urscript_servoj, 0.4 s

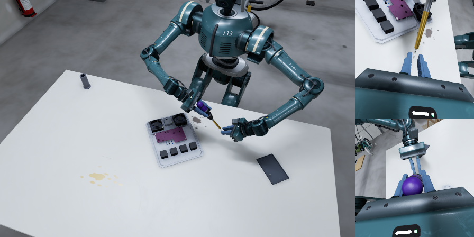R joints 68 12 -72 81 -68 52 136, 451 165 221, -19 87 -46, 98 15 -13, 32. L joints 63 73 -83 98 -51 57 -74, 418 262 103, 2 -74 -68, -98 -15 13, 16. Torso joints 376. Base. Camera 1160 492 1136, -51 -36 -78, -58 82 0
servoj([1.1836, 0.2165, -1.2533, 1.4126, -1.1918, 0.9070, 2.3746]) # right
rq_move(180) # right
servoj([1.0961, 1.2792, -1.4546, 1.7166, -0.8886, 1.0023, -1.2997]) # left
rq_move(219) # left
set_torso([0.376])
set_base([0.000, 0.000, 0.0000])

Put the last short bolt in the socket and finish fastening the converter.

servoj([1.1756, 0.2369, -1.2506, 1.4387, -1.1912, 0.9009, 2.3722]) # right
rq_move(255) # right
servoj([1.1011, 1.2987, -1.4494, 1.7200, -0.8878, 1.0180, -1.2934]) # left
set_torso([0.385])
